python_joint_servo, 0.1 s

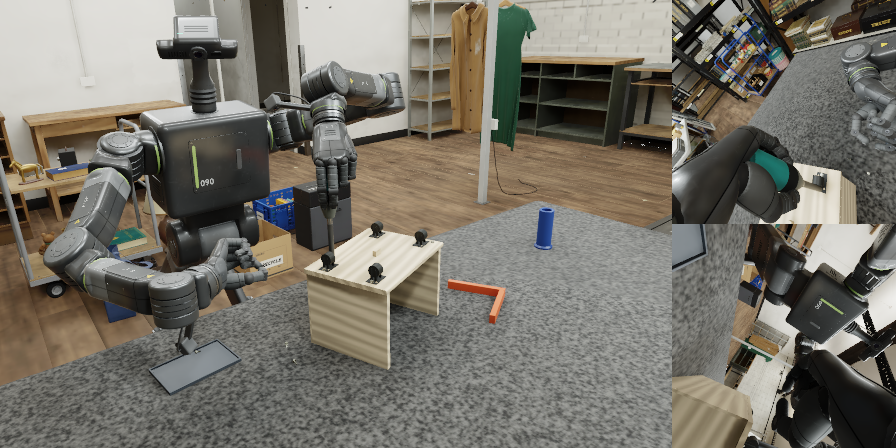R joints 68 32 -55 60 -34 103 12, 506 -98 183, 9 98 -15, -99 10 8, 2, tips 18 35 107, 18 60 108, 6 44 74, -10 40 66, -21 39 59. L joints 116 24 -89 87 85 -71 37, 560 15 304, 0 2 -100, -87 49 1, 28, tips 14 -21 124, 23 -63 125, 6 -64 125, -10 -43 56, -22 -42 51. Torso joints 221. Base. Camera 1324 -484 600, -78 52 -35, 57 82 -4
right.servo_j([1.192, 0.558, -0.955, 1.045, -0.586, 1.789, 0.205])
right.gripper.move(0.002)
right.move_thumb(0.018, 0.035, 0.107)
right.move_index(0.018, 0.060, 0.108)
right.move_middle(0.006, 0.044, 0.074)
right.move_ring(-0.010, 0.040, 0.066)
right.move_little(-0.021, 0.039, 0.059)
left.servo_j([2.029, 0.416, -1.545, 1.521, 1.492, -1.234, 0.643])
left.gripper.move(0.028)
left.move_thumb(0.014, -0.021, 0.124)
left.move_index(0.023, -0.063, 0.125)
left.move_middle(0.006, -0.064, 0.125)
left.move_ring(-0.010, -0.043, 0.056)
left.move_little(-0.022, -0.042, 0.051)
torso.move(0.221)
base.move(0.000, 0.000, 0.000)

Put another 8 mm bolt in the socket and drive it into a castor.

right.servo_j([1.193, 0.556, -0.956, 1.042, -0.586, 1.791, 0.204])
right.move_index(0.018, 0.059, 0.108)
left.servo_j([2.021, 0.416, -1.549, 1.522, 1.488, -1.230, 0.643])
left.gripper.move(0.013)
left.move_thumb(0.014, -0.045, 0.117)
left.move_index(0.021, -0.051, 0.121)
left.move_middle(0.005, -0.051, 0.119)
left.move_little(-0.021, -0.042, 0.051)
